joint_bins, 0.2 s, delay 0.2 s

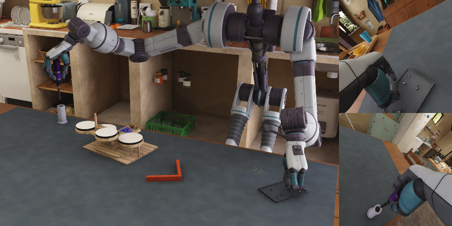R joints 25 67 31 94 43 -85 30, 584 -831 1009, -2 -5 -100, 72 -70 2, 24, tips 21 35 153, 34 78 154, 9 82 154. L joints 46 13 0 108 -3 -90 28, 753 330 789, 4 -2 -100, -88 -47 -3, 0, tips 24 -45 133, 27 -72 135, 8 -54 93. Torso joints 421. Base. Camera 2017 472 1547, -84 -41 -37, -44 90 0

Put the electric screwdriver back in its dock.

128 128 128 128 128 128 128 19 128 128 128 128 128 128 128 128 128 128 128 128 128 128 128 128 0 128 128 128 128 128 128 128 128 128 128 128 128 128
